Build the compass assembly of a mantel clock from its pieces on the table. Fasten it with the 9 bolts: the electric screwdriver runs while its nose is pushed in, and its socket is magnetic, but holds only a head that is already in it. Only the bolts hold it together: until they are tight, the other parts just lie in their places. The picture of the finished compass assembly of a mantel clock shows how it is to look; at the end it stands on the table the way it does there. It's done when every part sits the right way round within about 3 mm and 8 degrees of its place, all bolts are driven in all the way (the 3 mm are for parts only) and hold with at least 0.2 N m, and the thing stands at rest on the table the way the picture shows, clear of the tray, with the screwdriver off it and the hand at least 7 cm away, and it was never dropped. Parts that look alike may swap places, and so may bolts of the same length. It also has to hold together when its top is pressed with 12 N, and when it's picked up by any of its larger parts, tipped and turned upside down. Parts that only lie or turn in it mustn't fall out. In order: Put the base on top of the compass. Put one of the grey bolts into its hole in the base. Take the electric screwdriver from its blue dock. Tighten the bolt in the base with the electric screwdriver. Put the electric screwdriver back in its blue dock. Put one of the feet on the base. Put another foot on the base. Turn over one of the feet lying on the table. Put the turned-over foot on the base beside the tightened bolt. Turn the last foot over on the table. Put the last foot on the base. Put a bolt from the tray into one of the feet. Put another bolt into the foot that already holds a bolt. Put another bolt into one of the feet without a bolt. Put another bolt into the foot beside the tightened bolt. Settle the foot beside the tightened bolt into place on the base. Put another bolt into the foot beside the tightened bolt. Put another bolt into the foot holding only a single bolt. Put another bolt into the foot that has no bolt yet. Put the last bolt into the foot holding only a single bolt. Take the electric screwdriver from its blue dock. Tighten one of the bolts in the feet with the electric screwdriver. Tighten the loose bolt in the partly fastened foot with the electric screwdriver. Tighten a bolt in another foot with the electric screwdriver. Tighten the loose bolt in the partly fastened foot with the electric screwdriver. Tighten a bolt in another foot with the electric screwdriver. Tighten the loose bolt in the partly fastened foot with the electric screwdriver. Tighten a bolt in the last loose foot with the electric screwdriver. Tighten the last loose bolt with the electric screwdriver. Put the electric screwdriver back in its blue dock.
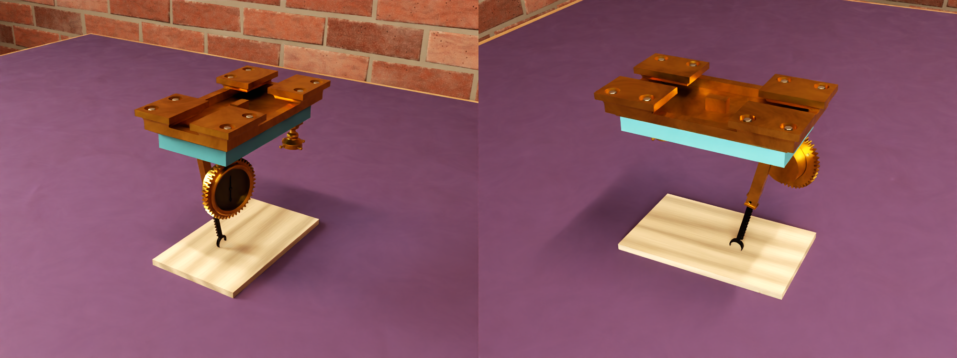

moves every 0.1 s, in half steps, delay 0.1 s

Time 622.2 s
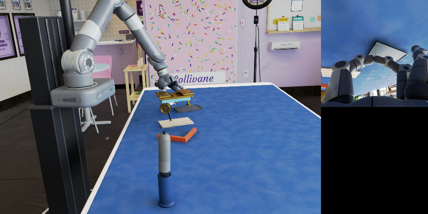C517 R512616655532592476583485554000t500487658i530606671m500510661r470605671e434476649

R492500507486572493500
R491498509485572495500
R492498507486574496500t500503499
R493500506486574498500
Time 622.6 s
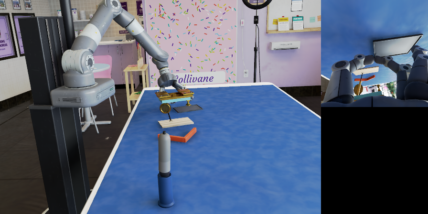C517 R510616656517587453598483503000t500487658i530606671m500510660r470605670e435488660

R494498504486572502500
R496498505487572505500
R496498503488574507500
R496500500488574507500
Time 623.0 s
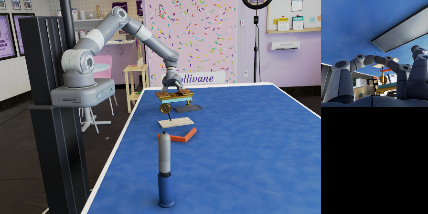C517 R508615657486581444585481451000t500487658i530606671m500510660r470605670e446503663

R494498499489572510500
R494500499492568512500
R497508496495558511500
R497516496496544509500
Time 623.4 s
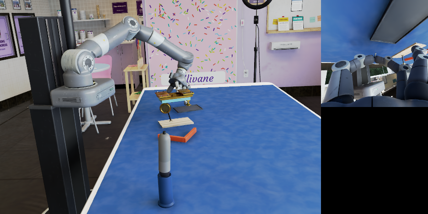C517 R506614658454576454550479416000t500487659i530606671m500510660r470605670e459513659

R497526496497528505500
R499532497501514503500
R498532499
R500524500
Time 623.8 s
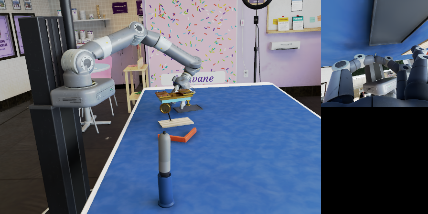C517 R506621658443573462535479409000t500487659i530606671m500510660r470605670e464519657

R500512500
R501502498500500500500
hold
hold
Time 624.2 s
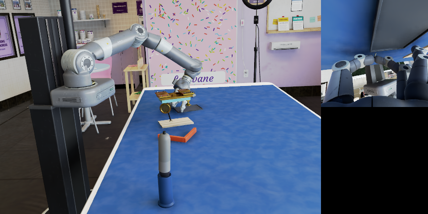C517 R506623658443573462535480409000t500487659i530606671m500510660r470605670e465521657

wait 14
Rt500503498
hold
hold
hold
hold
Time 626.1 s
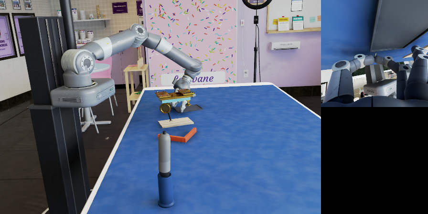C517 R506623658443573462535480409000t500487658i530606671m500510660r470605670e465520657

hold
R502502501
R505506503
R508506502
R510502502
R510496502
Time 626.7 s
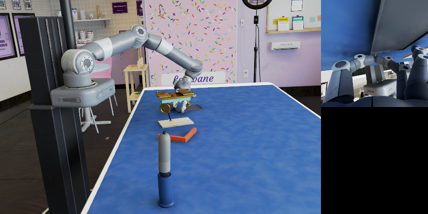C517 R507623658443573462535480409000t500487658i530606671m500510660r470605670e466522657

R509494504
R509494504
R509494504
R511496505
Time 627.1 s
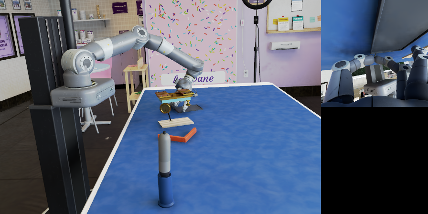C517 R509622659443573462535480409000t500488658i530606671m500510660r470605670e467524656

R509498504
R505500503
R502498501
R495492497
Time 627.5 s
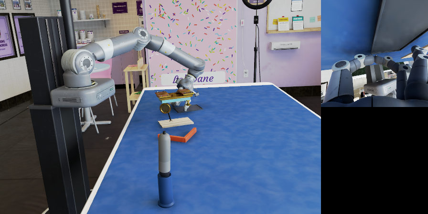C517 R511622660443573462535480409000t500488658i530606671m500509660r470605670e468525655

R489484495
R486474493502500496500
R485468491504502491500
R488466488512506479500
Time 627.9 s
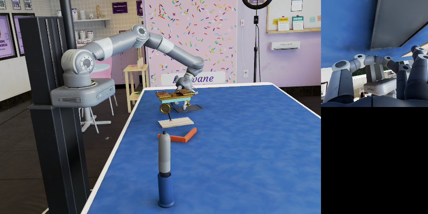C517 R509618659445575463534480408000t500488658i530606671m500509660r470605670e464516656

R494468484518508466500
R498468481524508458500e413394506
R498470481526508455500
R500470480527506453500
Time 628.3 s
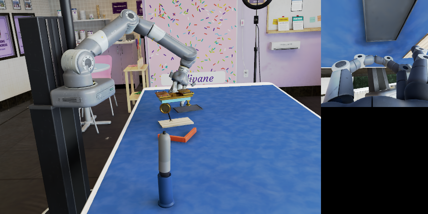C517 R508612656465591479524487404000t500488658i530606671m500508660r470605670e447493656

R501472478525504456500
R502476481522502462500e435426469
R501486487515500472500
R502492492508500482500
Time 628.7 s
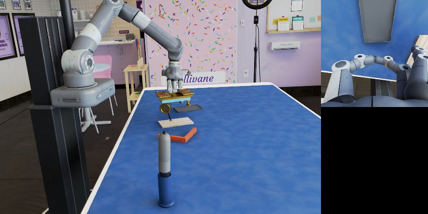C517 R509606652493600498519499402000t500488658i530606671m500508660r470605670e434477650

R502496496
R501498498501500498500
hold
hold
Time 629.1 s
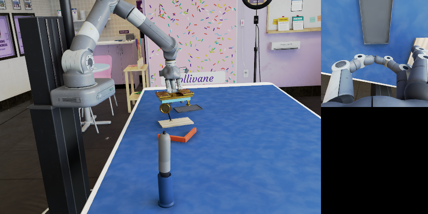C517 R509606651499600500519501402000t500488658i530606671m500508660r470605670e432475648

hold
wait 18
R500496500
R500488500
R498476499m500497499
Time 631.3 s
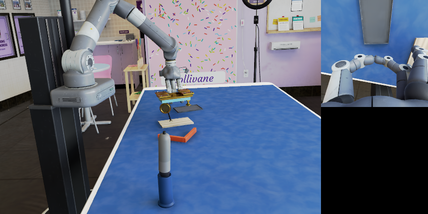C517 R509605651499600500519500402000t500488658i530606671m500508660r470605670e432475648

R498456499
R498438499
R501426498
R502424501
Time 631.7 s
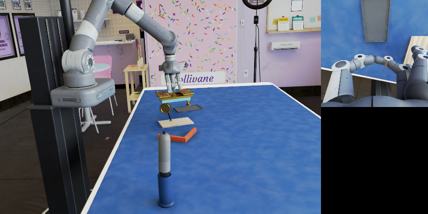C517 R509594651499600501519501402000t500488658i530606671m500508660r470605670e427468643

R502424501
R503430493502494501500
R510444469507478499500
R521458446512464499500
